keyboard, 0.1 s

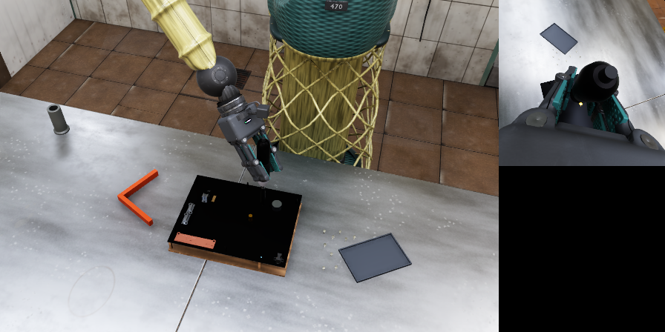R 34 783 730, 46 76 -46, -72 1 -70, 29. Base. Camera 1762, 0 73 69, 100 0 0

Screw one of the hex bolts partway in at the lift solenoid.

> a20 r2 w6 q4 x29
